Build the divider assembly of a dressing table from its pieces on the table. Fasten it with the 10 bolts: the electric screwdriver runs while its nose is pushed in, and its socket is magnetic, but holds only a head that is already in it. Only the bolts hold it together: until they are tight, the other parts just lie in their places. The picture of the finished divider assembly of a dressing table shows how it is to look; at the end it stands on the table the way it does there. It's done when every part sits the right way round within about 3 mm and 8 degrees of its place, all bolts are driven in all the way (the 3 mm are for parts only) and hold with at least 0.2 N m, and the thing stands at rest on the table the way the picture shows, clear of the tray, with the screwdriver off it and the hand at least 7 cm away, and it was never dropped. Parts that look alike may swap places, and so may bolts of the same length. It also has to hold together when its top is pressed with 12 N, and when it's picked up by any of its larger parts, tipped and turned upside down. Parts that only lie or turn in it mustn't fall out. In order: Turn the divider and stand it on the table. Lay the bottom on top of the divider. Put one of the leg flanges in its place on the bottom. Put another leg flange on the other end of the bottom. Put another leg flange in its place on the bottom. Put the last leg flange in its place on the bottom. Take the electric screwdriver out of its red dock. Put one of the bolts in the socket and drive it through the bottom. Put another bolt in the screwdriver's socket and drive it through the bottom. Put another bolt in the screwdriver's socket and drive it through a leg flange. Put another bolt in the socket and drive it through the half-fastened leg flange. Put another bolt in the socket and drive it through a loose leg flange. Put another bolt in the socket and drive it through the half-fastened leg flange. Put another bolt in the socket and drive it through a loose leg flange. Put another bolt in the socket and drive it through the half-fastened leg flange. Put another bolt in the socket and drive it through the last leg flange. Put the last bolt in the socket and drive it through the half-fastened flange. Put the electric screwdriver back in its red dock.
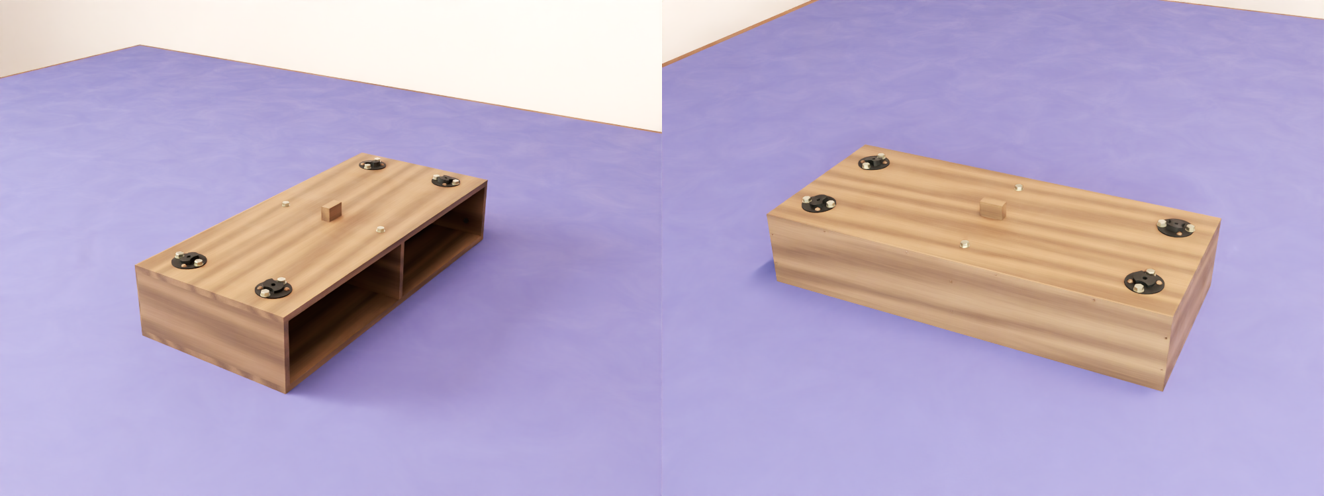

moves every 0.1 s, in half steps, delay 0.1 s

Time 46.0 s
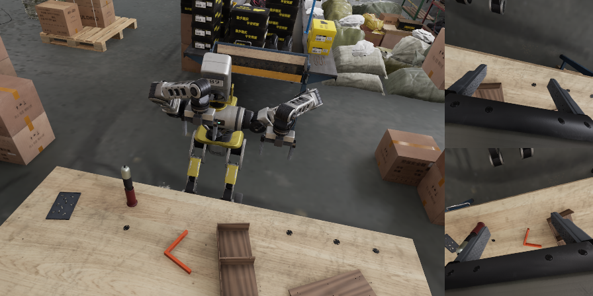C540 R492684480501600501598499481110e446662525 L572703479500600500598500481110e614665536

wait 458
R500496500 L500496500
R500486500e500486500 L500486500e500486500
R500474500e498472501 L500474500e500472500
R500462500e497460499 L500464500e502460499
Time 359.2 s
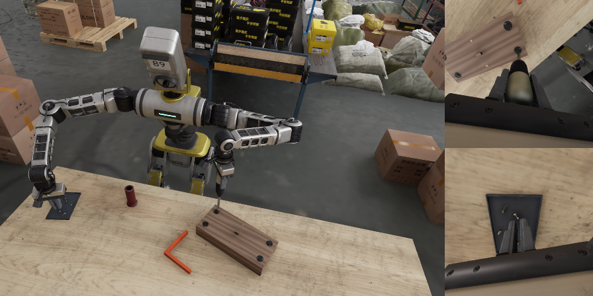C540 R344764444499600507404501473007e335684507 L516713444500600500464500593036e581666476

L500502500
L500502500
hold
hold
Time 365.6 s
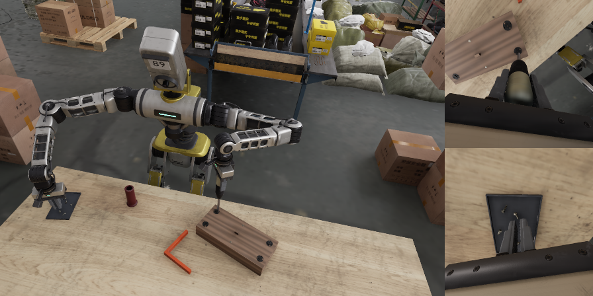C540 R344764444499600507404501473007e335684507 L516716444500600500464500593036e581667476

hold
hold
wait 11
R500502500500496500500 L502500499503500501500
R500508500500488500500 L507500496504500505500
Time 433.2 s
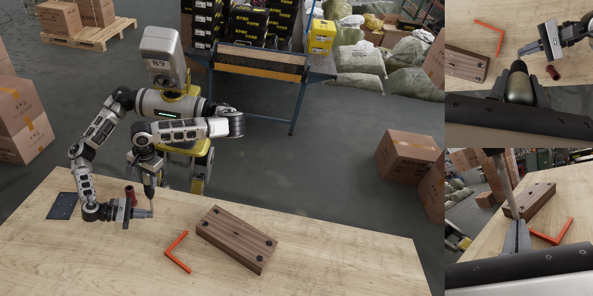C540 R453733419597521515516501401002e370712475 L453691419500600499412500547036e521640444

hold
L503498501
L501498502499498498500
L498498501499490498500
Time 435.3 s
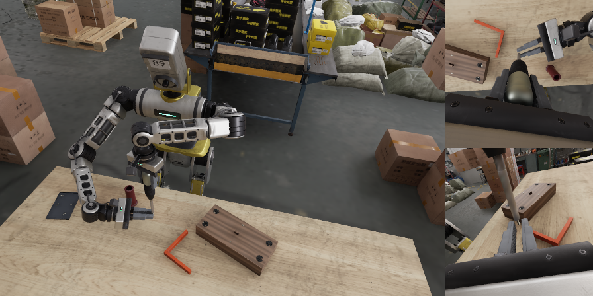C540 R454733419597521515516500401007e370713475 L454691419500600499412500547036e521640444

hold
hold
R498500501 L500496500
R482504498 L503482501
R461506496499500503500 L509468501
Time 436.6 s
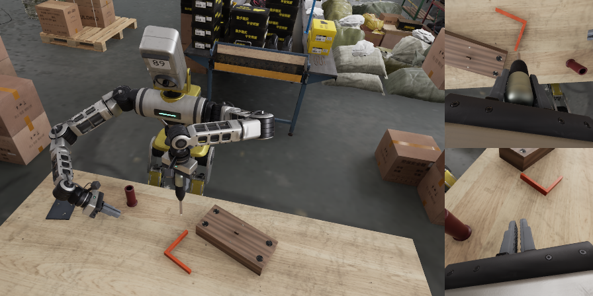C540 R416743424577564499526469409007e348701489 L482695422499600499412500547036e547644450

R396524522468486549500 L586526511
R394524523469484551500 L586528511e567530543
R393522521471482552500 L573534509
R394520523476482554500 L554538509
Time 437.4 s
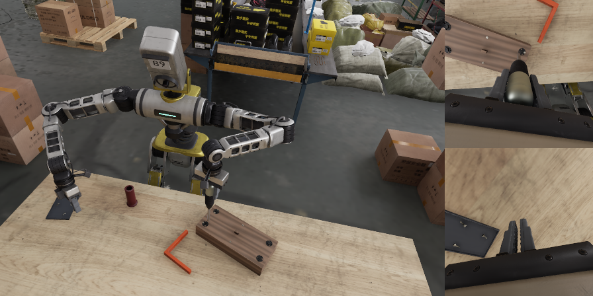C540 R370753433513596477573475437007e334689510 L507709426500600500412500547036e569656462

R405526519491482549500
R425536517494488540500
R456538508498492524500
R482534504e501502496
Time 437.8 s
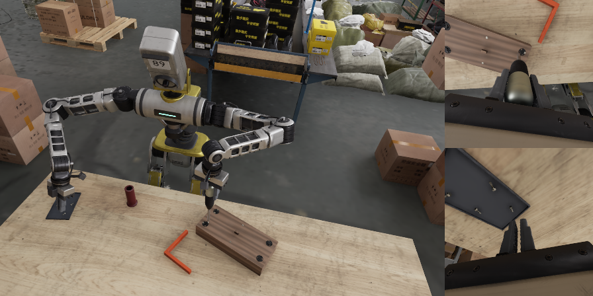C540 R351760437484594471585498447007e333688517 L507710426500600500412500547036e569657462

R496522501501500502500
hold
hold
hold
hold
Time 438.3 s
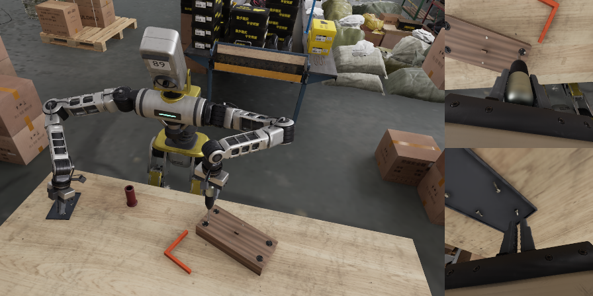C540 R350763437483594471585500448007e333688516 L507710426500600500412500547036e569657462

hold
hold
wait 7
L497504499
L497516497
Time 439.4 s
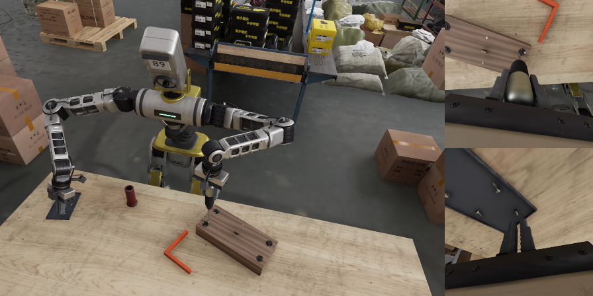C540 R350763437483594471585500448007e333688516 L507710426500600500412500547036e569657462

L497518497
L497512499
L498506501
L500504500
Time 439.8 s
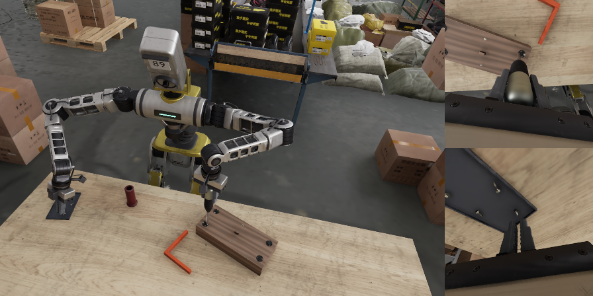C540 R350763437483594471585500448007e333688516 L506713425500600500412500547036e568658461

L500502500
hold
hold
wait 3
L500502500
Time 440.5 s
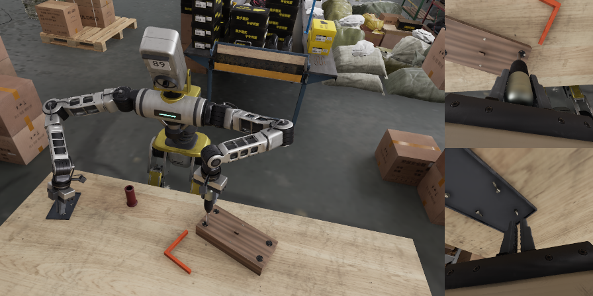C540 R350763437483594471585500448007e333688516 L506714425500600500412500547036e568658461

L500506500
L501508502
L501508502e500496500
L500510500
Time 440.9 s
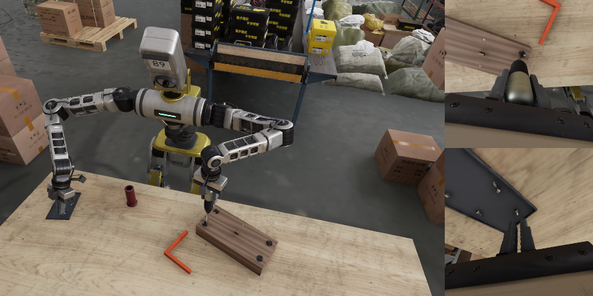C540 R350763437483594471585499448007e333688516 L506715425500600499412500547036e568658461

L500512500
L500512500
L502512499
hold
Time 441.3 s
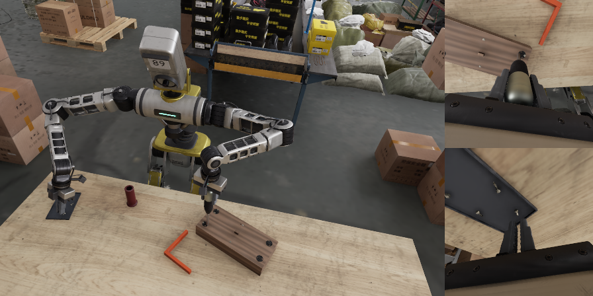C540 R350763437483594471585500448007e333688516 L506716425500600499412500547036e568658461

hold
hold
L500512500
hold
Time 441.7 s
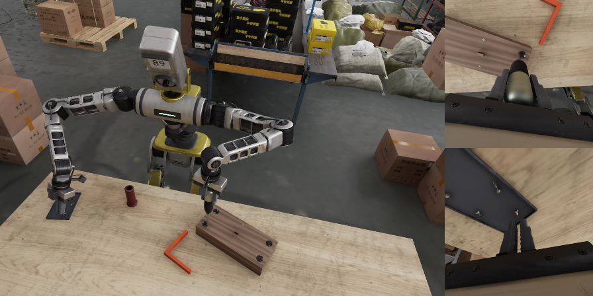C540 R350763437483594471585499448007e333688516 L506716425500600500412500547036e568658461

hold
hold
hold
hold
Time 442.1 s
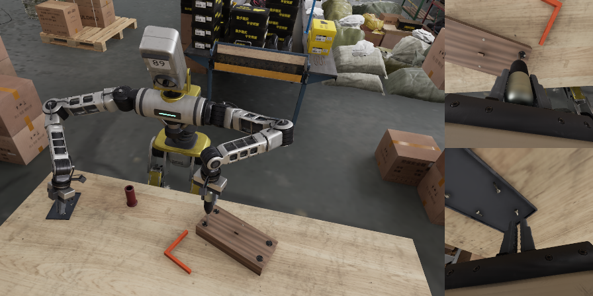C540 R350763437483594471585499448007e333688516 L506716425500600500412500547036e568658461

hold
hold
hold
hold
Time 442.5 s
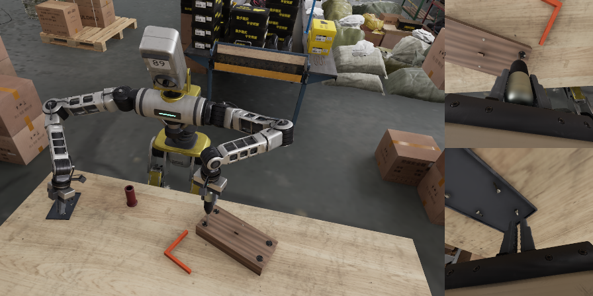C540 R350763437483594471585499448007e333688516 L506716425500600500412500547036e568658461

hold
hold
hold
hold
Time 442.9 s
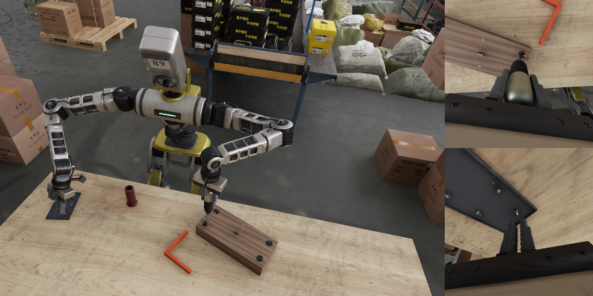C540 R350763437483594471585499448007e333688516 L506717425500600500412500547036e568658461

hold
hold
hold
hold
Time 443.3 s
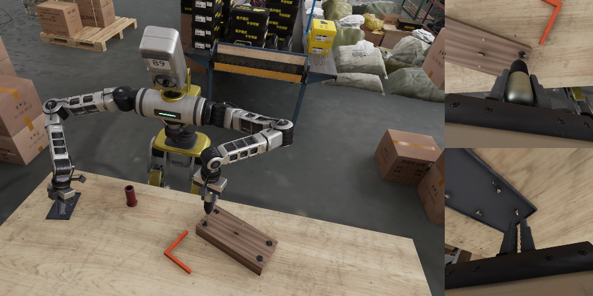C540 R350763437483594471585499448007e333688516 L506717425500600500412500547036e568658461

hold
hold
hold
hold
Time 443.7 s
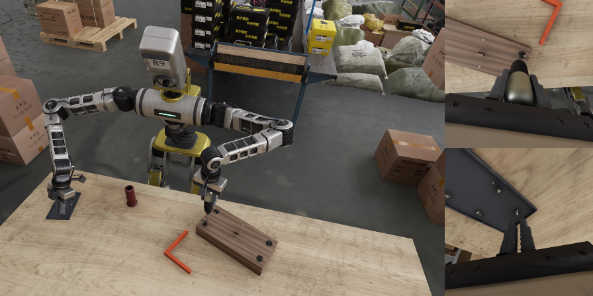C540 R350763437483594471585499448007e333688516 L506717425500600500412500547036e568658461

hold
hold
hold
hold
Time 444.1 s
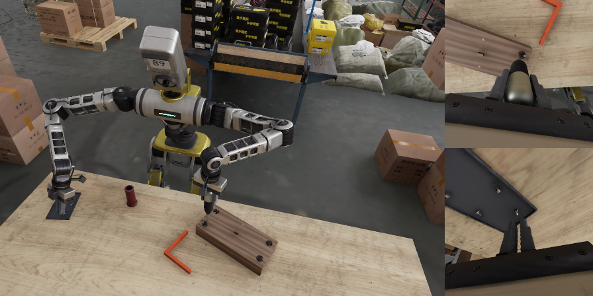C540 R350763437483594471585499448007e333688516 L506717425500600500412500547036e568658461

hold
hold
hold
hold
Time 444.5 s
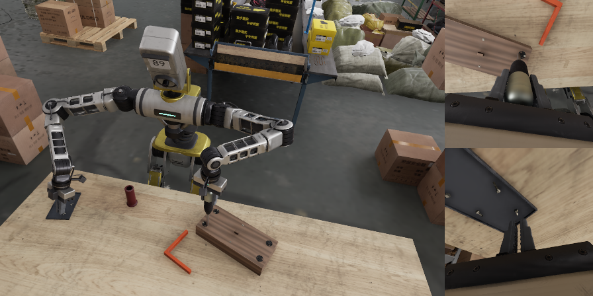C540 R350763437483594471585499448007e333688516 L506717425500600500411500546036e568658461

hold
hold
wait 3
L500504500
L500502500
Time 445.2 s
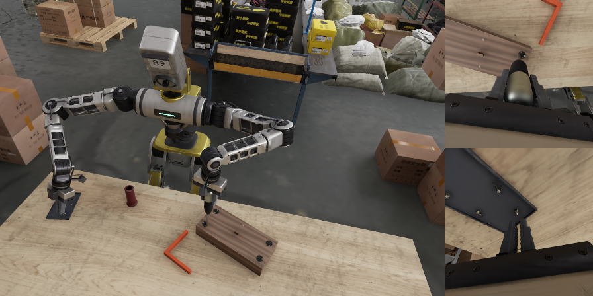C540 R350763437483594471585499448007e333688516 L506717425500600500412500547036e568658461

L500500500
L502498499
hold
hold
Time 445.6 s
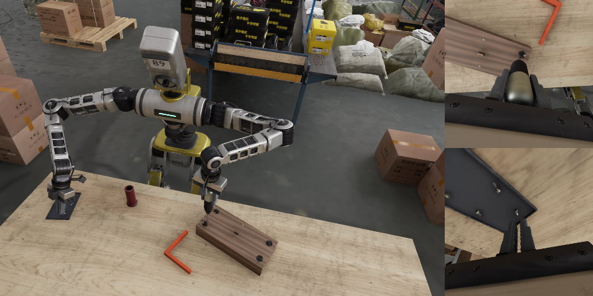C540 R350763437483594471585500448007e333688516 L506716425500600500412500547036e568658461

hold
hold
hold
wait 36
R500508500507500496500 L497500499502500499500
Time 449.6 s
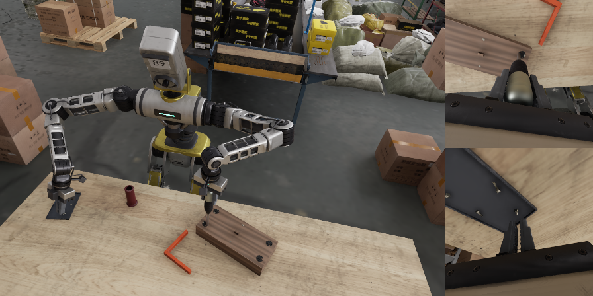C540 R350763437483594471585500448007e333688516 L506716425499600500412500547036e568658461

R498522501516502490500 L496500493505500496500
R500528500518502490500 L491500486510500492500
R500528500512500492500 L487502479516500490500
R500520500507500496500 L483502474519500487500
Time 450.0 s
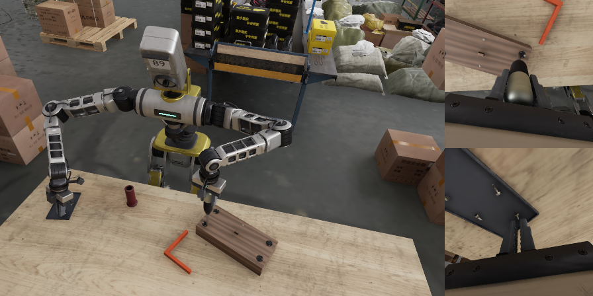C540 R350767437488597480585500447007e334689513 L505716423502600504412500547036e565657458

R500508500502500499493 L482504472521500487500
R500504500500500500500 L482506472519500487500
L483506474519500487500
L485506475518500490500
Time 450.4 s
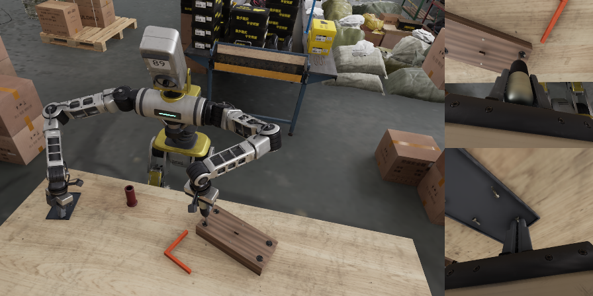C540 R350769437490598482585500447002e335690511 L502717417511597519412501547036e553656448

L487506479514502491500
L489502487511502494500
L493500492505500496500
R501492502 L496492495
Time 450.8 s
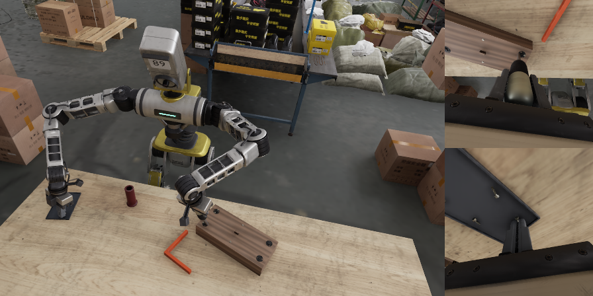C540 R350769437490598482585499447002e335690511 L499718413518593531412502548036e543657443

R504472501499502498500 L499482498502500499500
R528456495501506489500 L500470500
R561458488504514475500 L500462500
R588466481509520463500 L488454502497502503500
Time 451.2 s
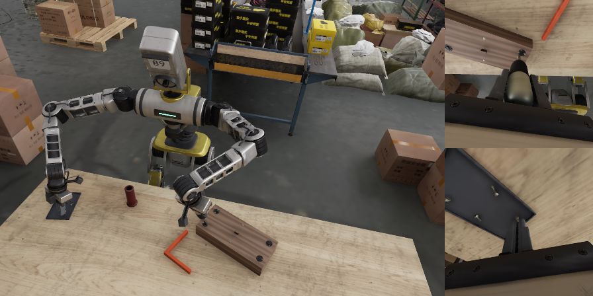C540 R352764437493598483584497445002e334689512 L499715413519593532412502547036e541656442

R601472481511522456500 L470450504496508506500e487470506
R607476481512522454500 L448448509492514509500
R607476481514522455500 L432450512490520514500
R607476481519522456500 L425452515489522516500
